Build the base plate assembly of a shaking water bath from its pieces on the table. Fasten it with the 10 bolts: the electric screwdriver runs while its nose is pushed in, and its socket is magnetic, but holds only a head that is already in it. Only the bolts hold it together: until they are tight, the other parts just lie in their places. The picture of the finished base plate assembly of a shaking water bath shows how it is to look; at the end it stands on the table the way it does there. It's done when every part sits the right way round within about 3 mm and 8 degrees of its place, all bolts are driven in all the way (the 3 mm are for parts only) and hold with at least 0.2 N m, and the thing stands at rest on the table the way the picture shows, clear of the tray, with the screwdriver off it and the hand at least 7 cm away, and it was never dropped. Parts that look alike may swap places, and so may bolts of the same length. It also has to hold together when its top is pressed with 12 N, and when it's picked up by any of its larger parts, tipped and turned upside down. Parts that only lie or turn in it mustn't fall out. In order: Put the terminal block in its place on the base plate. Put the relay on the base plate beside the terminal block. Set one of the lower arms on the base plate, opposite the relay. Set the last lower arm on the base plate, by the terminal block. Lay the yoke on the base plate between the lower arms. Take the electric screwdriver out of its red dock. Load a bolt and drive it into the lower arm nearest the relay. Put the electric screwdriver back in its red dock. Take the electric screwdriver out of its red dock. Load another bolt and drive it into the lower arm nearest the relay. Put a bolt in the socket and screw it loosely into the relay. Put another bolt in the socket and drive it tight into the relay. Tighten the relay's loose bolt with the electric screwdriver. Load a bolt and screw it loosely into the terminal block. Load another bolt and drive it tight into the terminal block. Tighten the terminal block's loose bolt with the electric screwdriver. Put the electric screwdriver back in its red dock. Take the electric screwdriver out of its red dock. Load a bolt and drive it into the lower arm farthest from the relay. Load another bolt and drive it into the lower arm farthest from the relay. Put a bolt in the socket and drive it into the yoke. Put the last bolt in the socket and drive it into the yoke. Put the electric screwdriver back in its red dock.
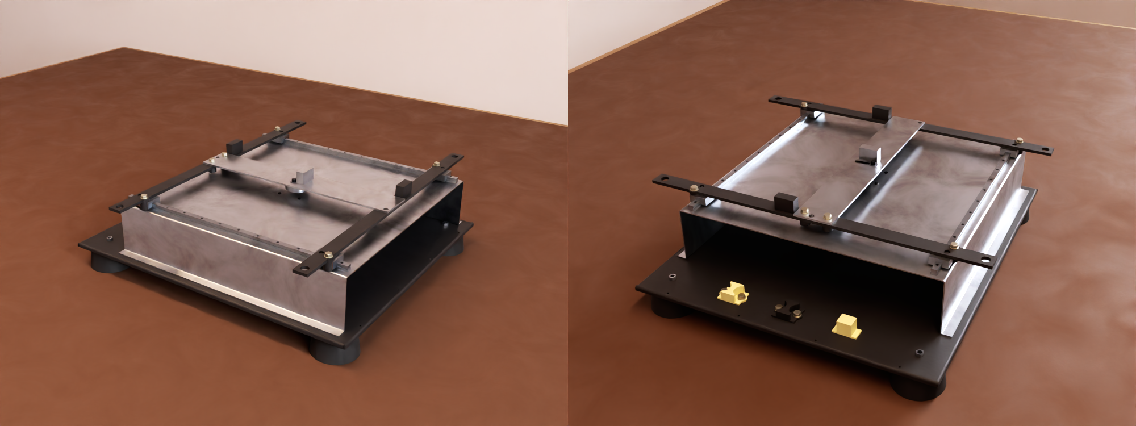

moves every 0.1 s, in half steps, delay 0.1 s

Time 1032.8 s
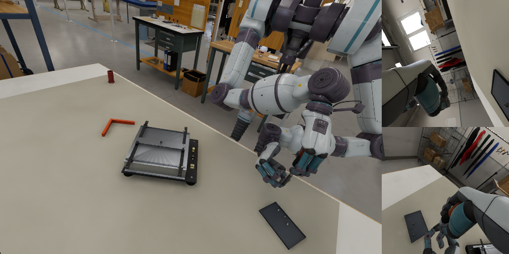C537 R599595342502600502457502410021t521535653i534577654m508578654e557599449 L599622341538515408589522540000t524452634i528435635m509444581e714600389

Li498489500m500500507
Rt503525492 Lt500503500i499494500m500500507
Lt500499500i500499500m500500507
Lt500497500m500501505
Rt502525492 Lt500498500i500501500m500501504
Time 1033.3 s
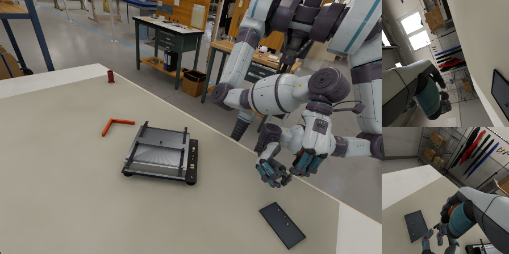C537 R599595342502600502457503410022t522535653i534577654m508578654e557599449 L599622341538515408589522540005t524460633i527424635m509445589e714600389

hold
R500496500
R500490500e487492493
R500480500e474480487
R498468501e465468479 L500500500
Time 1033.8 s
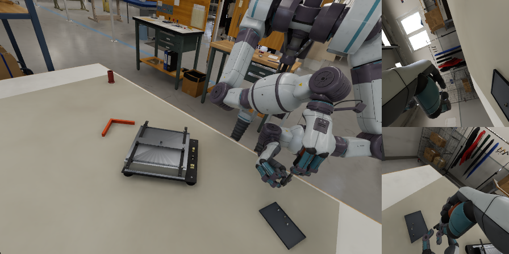C537 R599594342502600502457502410022t522535653i534577654m508578654e556599448 L599622341538515408589522540002t524458633i527425635m509446592e714600389

R500458500e460460473
R501462502e459458471
R501470502e466464476
R500482500
R500494500
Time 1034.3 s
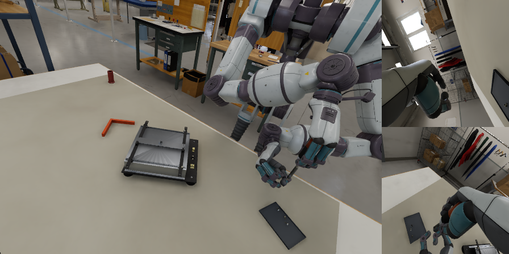C537 R599586342502600501457502410022t522535653i534577654m508578654e546589442 L599622341538515408589522540002t524458633i527425635m509446592e714600389

hold
hold
hold
hold
hold
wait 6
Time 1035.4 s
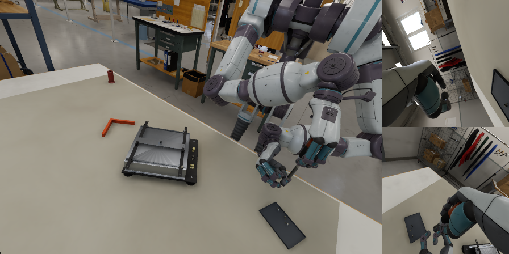C537 R599586342502600502457503410022t522535653i534577654m508578654e546589442 L599622341538515408589522540002t524458633i527425635m509446592e714600389

hold
Rt501525492
hold
hold
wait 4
R500496500 L500502500
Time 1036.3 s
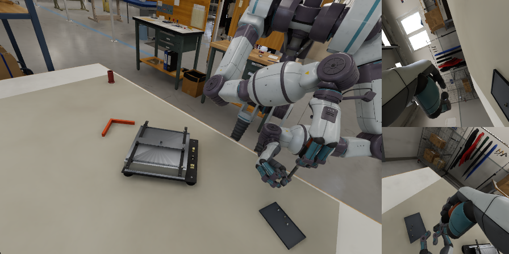C537 R599586342502600502457503410022t521535653i534577654m508578654e546589442 L599622341538515408589522540002t524458633i527425635m509446592e714600389

R500484500e481478489 L500512500501500502500
R496470501e461458480 L503522497504500502500
R480460503500498500500e438444483 L509522492515504503500
R459466510500494500500e415436496 L516518487528506506500
R429482514500490500500e391434524 L516512485533508506500
